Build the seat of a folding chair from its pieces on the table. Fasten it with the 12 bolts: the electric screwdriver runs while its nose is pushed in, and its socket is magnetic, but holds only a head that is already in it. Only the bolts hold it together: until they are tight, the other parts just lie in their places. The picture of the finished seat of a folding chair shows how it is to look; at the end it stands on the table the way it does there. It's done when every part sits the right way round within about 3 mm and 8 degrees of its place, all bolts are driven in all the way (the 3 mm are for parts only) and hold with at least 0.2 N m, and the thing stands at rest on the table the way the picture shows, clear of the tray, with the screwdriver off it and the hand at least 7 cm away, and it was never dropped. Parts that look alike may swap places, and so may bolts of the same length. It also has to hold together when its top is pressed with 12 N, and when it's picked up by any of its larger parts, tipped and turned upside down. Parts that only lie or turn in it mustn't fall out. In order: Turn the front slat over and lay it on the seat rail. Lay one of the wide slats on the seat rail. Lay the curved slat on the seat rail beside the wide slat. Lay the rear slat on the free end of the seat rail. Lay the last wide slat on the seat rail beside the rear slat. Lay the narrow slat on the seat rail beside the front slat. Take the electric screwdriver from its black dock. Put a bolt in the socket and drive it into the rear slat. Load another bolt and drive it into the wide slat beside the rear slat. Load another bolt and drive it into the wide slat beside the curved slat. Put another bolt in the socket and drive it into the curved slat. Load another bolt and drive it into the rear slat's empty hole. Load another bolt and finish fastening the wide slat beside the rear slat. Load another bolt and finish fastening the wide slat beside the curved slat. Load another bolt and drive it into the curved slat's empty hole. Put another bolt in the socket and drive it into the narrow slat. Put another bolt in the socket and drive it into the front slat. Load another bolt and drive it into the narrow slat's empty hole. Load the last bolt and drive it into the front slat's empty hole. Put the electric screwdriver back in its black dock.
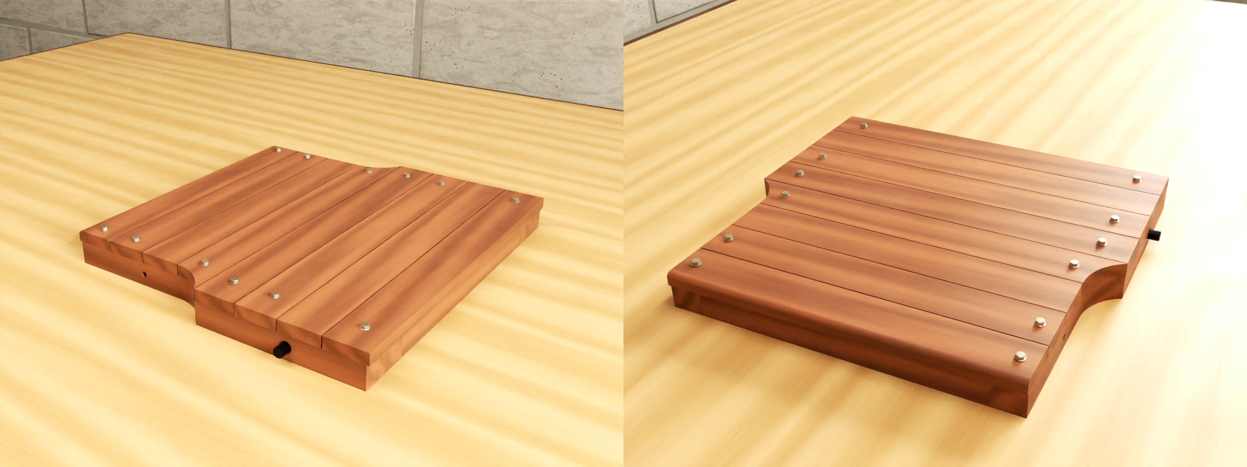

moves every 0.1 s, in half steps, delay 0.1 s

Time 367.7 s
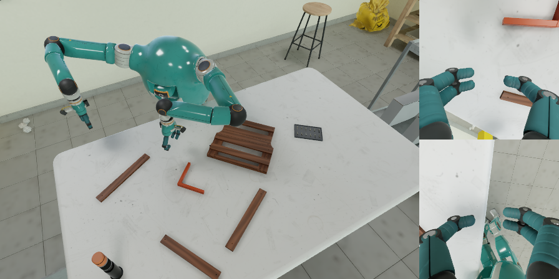C550 R342737478499600500440499580044t500469630i512530631m488530631e308668544 L452743450501600499466499406046t500532630i512469631m488469631e525692444

L466506488500472500500
L449510481500456500500
L432514475500442502500
L418516472500432502500
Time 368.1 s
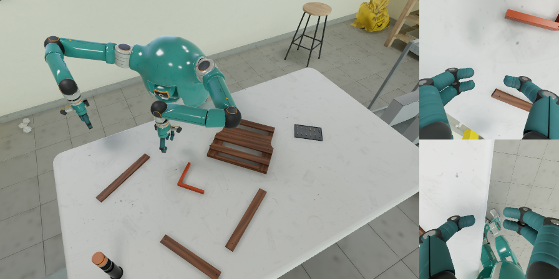C550 R342737478499600500440499580044t500469630i512530631m488530631e308668543 L443745447501600499490499400046t500532630i512469631m488469631e514694441

L412522473500426502500
L408530472500426502500
L410538472500426502500
L414542473500428502500
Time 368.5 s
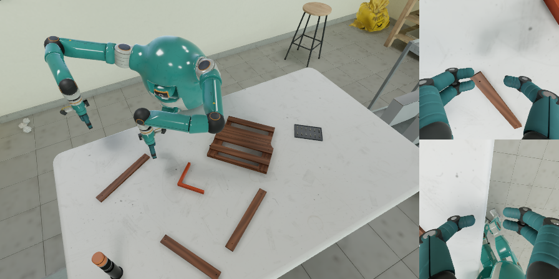C550 R342737478499600500440499580044t500469630i512530631m488530631e308668543 L424750441501600500543500410046t500532630i512469631m488469631e496699439

L427546476500438502500
L443548481500450502500
L460546485500466502500
L477542491498482500500
